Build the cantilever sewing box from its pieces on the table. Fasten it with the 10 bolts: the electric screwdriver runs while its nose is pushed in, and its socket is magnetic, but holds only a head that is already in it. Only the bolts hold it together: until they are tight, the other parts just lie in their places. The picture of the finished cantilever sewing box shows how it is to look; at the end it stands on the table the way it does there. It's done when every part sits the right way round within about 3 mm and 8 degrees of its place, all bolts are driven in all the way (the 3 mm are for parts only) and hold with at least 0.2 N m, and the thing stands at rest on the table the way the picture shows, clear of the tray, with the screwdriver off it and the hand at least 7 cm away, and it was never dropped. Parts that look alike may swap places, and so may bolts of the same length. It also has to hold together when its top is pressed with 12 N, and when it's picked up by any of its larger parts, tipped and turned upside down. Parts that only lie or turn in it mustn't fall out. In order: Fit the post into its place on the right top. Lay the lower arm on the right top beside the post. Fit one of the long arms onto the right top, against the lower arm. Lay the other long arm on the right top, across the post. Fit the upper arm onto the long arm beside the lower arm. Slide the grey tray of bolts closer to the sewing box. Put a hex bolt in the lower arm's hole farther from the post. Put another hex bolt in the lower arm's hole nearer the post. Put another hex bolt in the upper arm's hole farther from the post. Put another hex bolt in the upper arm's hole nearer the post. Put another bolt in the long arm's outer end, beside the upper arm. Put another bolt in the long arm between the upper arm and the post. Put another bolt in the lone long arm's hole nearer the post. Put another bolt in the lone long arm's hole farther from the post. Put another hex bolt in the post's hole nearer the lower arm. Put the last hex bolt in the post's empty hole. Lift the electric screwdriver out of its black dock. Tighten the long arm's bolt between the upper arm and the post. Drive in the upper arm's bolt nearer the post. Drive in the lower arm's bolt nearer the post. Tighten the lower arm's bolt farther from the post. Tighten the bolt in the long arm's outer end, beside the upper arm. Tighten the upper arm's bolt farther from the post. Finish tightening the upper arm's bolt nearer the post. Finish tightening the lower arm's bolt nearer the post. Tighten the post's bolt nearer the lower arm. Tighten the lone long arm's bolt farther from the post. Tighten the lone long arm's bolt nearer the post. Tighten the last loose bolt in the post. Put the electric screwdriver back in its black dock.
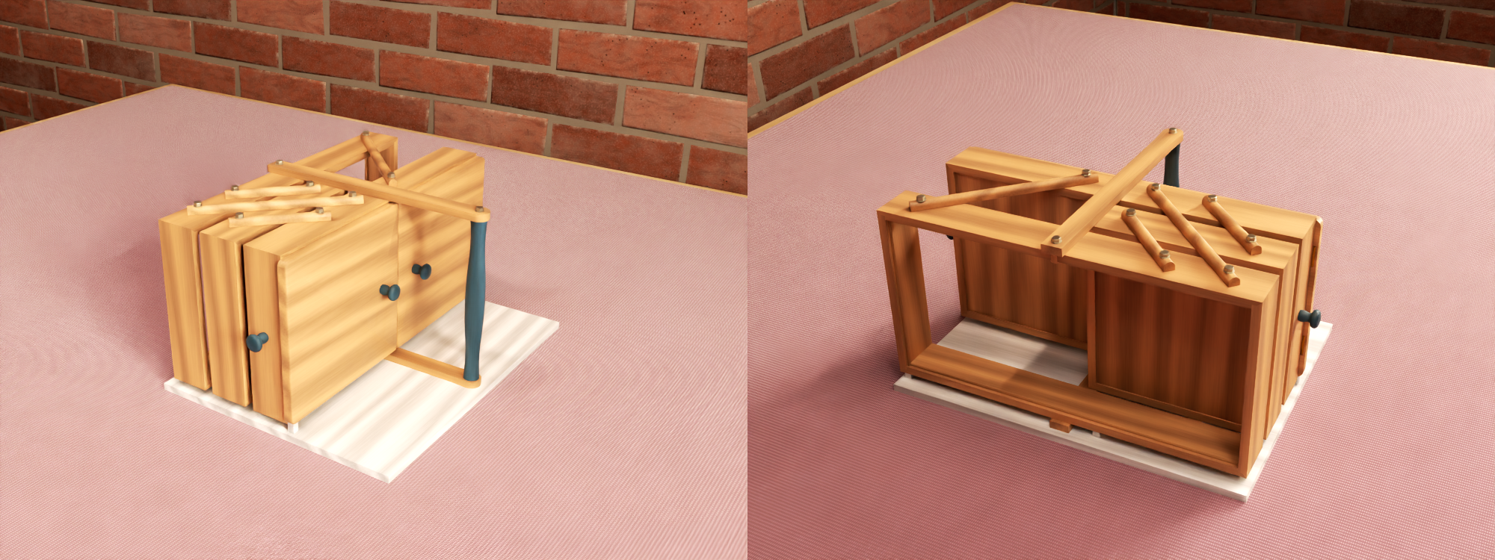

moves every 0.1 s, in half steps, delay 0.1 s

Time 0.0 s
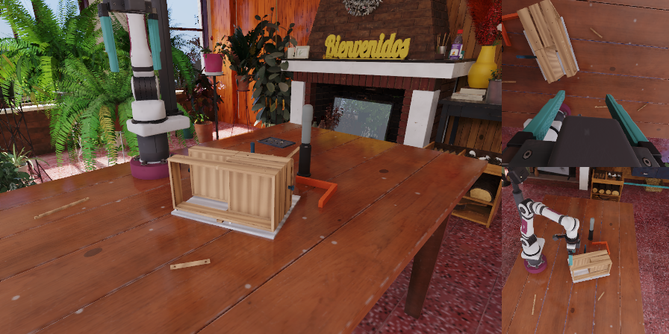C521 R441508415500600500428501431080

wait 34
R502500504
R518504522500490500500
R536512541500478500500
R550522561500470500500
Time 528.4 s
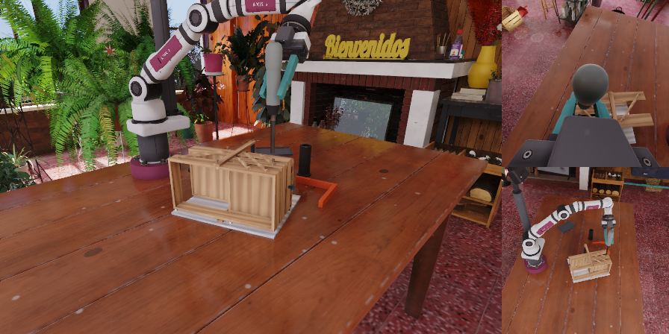C521 R512522409468577445414501552029

R503512502
R502508501
R500508500
hold
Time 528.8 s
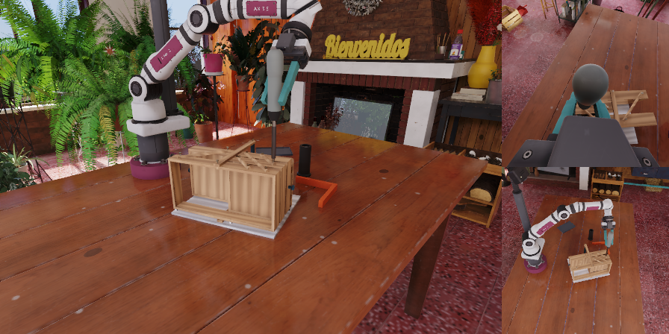C521 R512525410468577445414501552029

hold
R498504499
hold
R497502498
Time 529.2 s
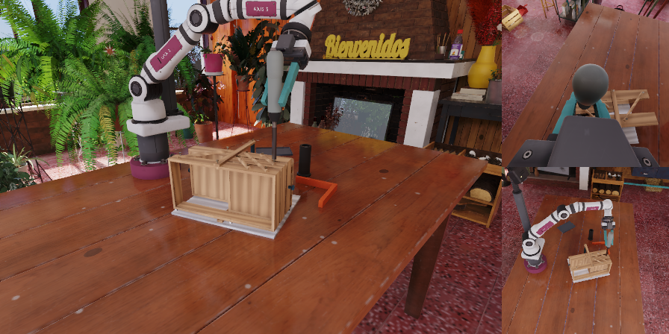C521 R512525409468577445414501551029

hold
hold
hold
hold
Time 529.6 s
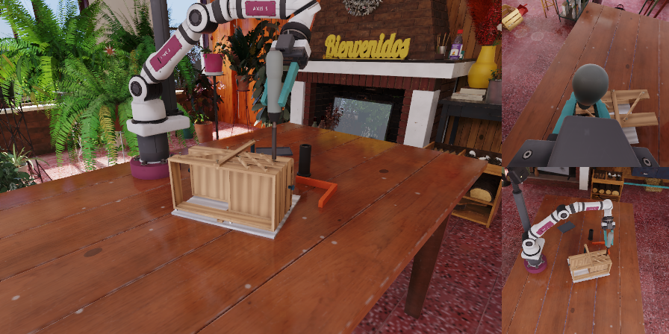C521 R512525409468578445414501551029

R497504501
R497508501
R497508498
R497508498
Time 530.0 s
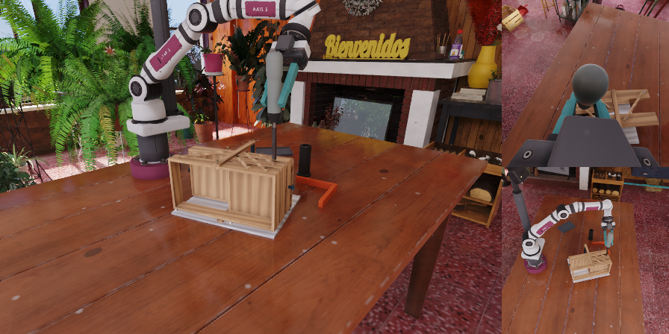C521 R512526410469577445414502551029

hold
hold
hold
hold
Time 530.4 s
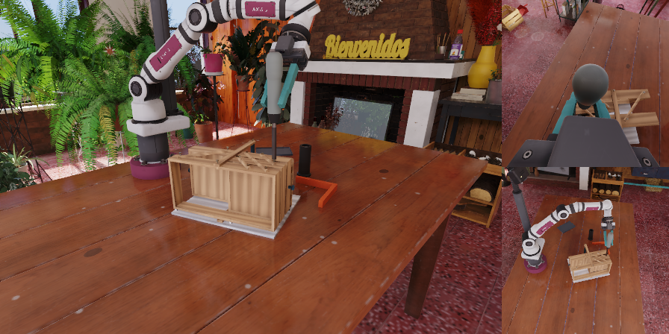C521 R512526409469578445414502551029

hold
hold
hold
R497506498
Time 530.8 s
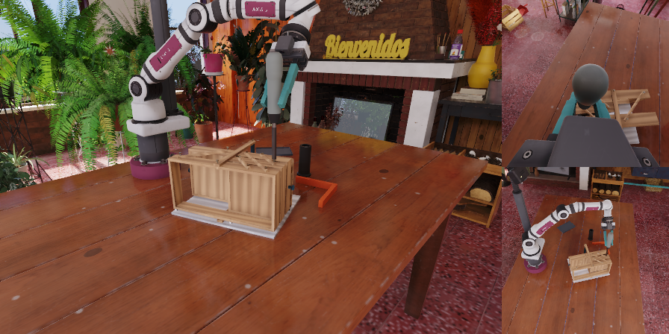C521 R512526409469578445414502551029

hold
hold
hold
hold
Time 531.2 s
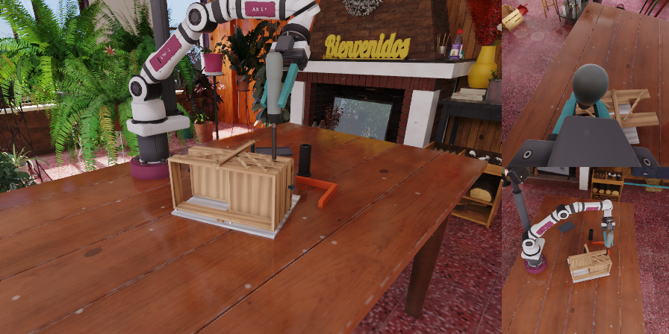C521 R512526409469578445414502551029

hold
hold
hold
hold
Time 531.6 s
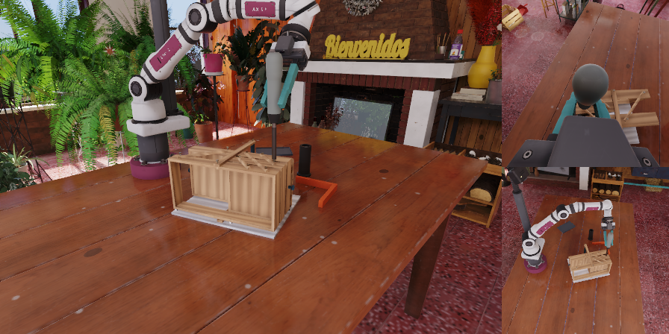C521 R512526409469578445414502551029

hold
hold
hold
hold
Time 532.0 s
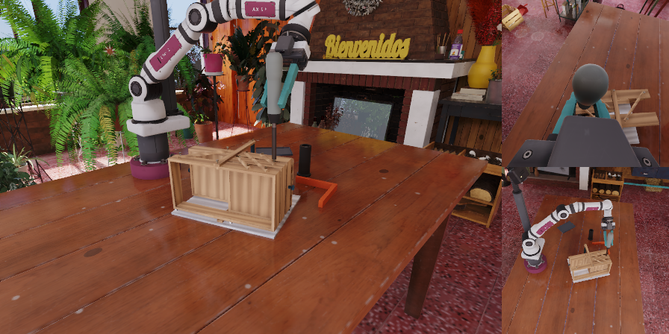C521 R512526409469578445414502551029

R499508497
hold
R498506499
R497506501
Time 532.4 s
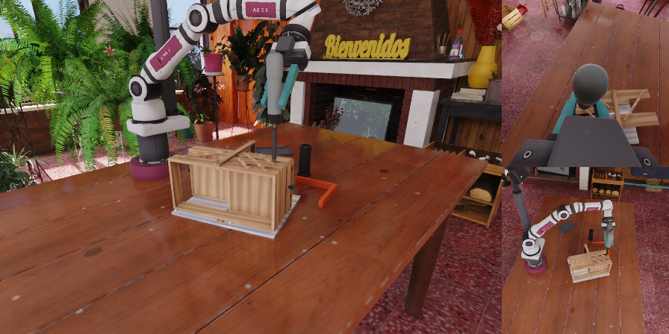C521 R512526409468578446414501551029

R496506502
R495506502
R494506499
hold
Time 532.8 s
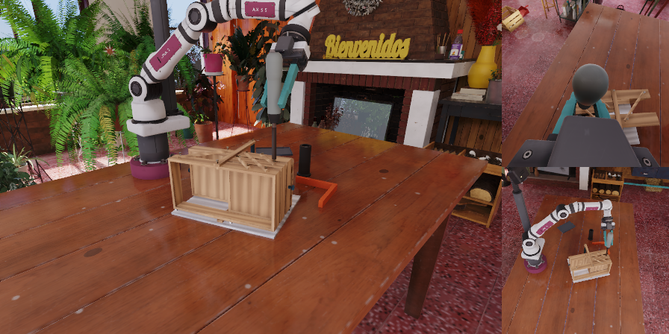C521 R512526410469577445414502551029

R495506497
R496508495
hold
R497508498
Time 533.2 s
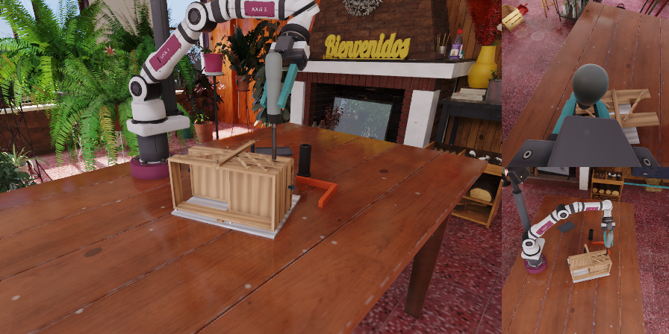C521 R512526409469578446414502551029

R498506499
hold
hold
R497508498
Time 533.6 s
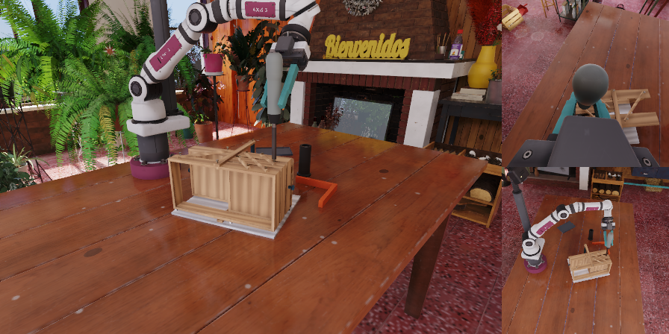C521 R512526409469578445414502551029

hold
hold
hold
hold
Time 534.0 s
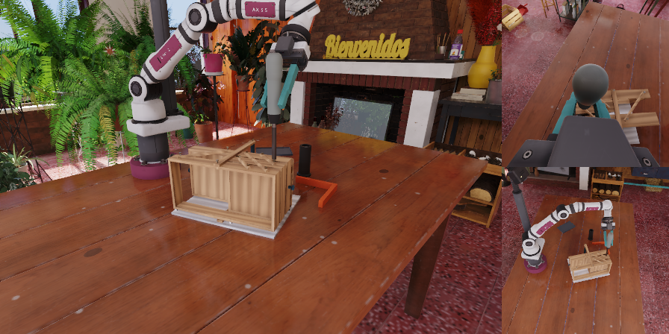C521 R512526409469578445414502551029

hold
hold
hold
hold
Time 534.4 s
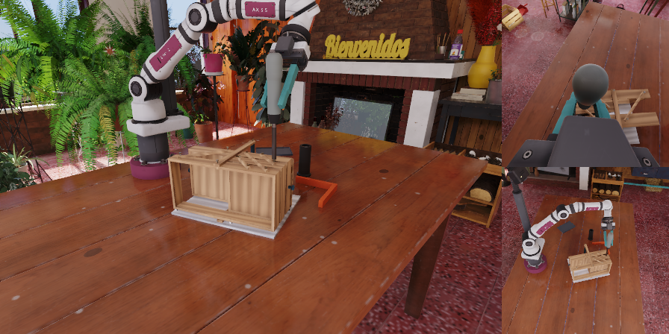C521 R512526409469578445414502551029

R499506497
hold
R500508500
R499508502
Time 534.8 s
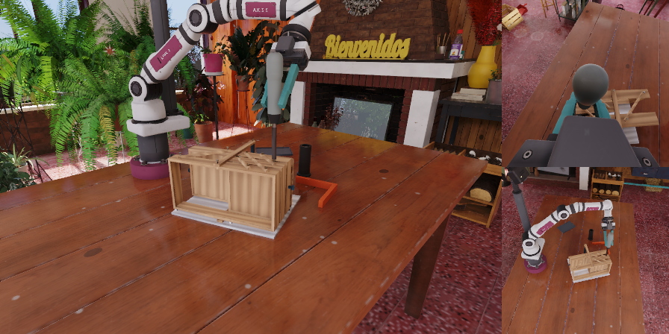C521 R512526409468577445414501552029

R496506502
R495506502
R493508501
R492508498
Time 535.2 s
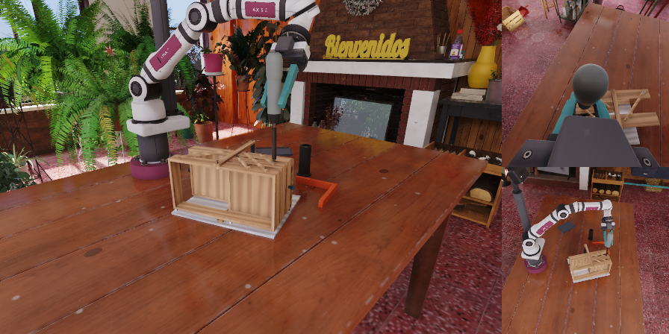C521 R512526410469577445414502551029

R493506496
R494508494
R497508494
R498508496
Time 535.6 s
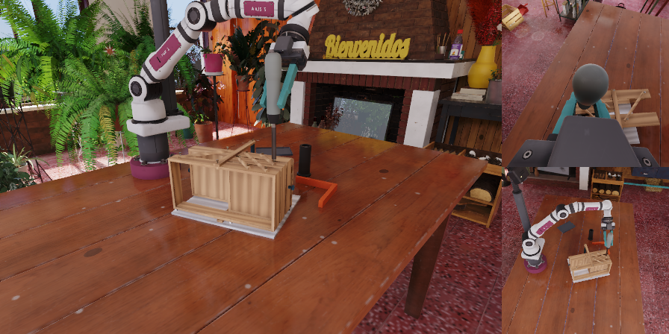C521 R512526409469578445414502551029

R497508501
hold
hold
hold
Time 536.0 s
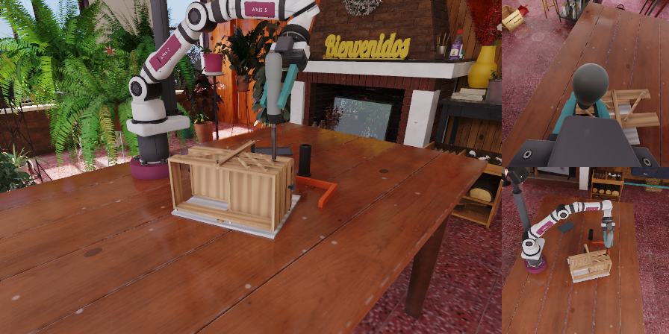C521 R512526409469577445414502551029

hold
hold
hold
hold
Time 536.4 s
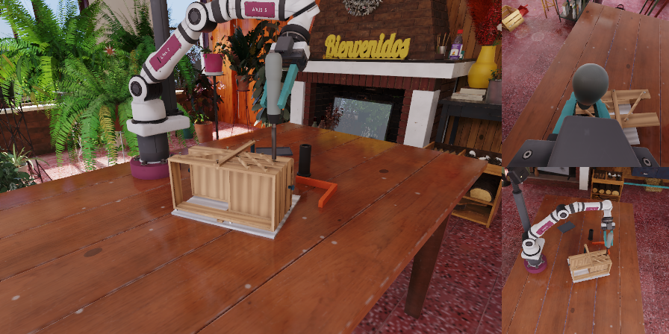C521 R512526409469577445414502551029

hold
hold
hold
R500506500
